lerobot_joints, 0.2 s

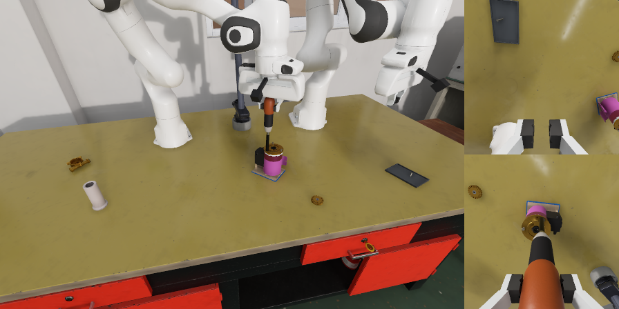R joints -50 24 100 129 -28 57 -74, 419 2 282, 0 2 -100, -65 -76 -1, 35. L joints -15 -17 13 143 5 54 -163, 497 373 292, 1 0 -100, 38 -92 0, 14. Camera 1067 -222 563, -82 12 -56, 18 98 -4
{"right_j1.pos": -50.4, "right_j2.pos": 24.2, "right_j3.pos": 99.5, "right_j4.pos": 129.3, "right_j5.pos": -27.8, "right_j6.pos": 57.4, "right_j7.pos": -73.9, "right_grip.pos": 43, "left_j1.pos": -15.2, "left_j2.pos": -16.7, "left_j3.pos": 13.2, "left_j4.pos": 142.7, "left_j5.pos": 4.8, "left_j6.pos": 53.6, "left_j7.pos": -162.8, "left_grip.pos": 18}

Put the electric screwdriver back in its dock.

{"right_j1.pos": -53.4, "right_j2.pos": 25.4, "right_j3.pos": 103.1, "right_j4.pos": 128.2, "right_j5.pos": -28.1, "right_j6.pos": 60.2, "right_j7.pos": -73.9, "right_grip.pos": 0, "left_j1.pos": -15.3, "left_j2.pos": -16.8, "left_j3.pos": 13.2, "left_j4.pos": 142.7, "left_j5.pos": 4.7, "left_j6.pos": 53.6, "left_j7.pos": -162.7, "left_grip.pos": 18}
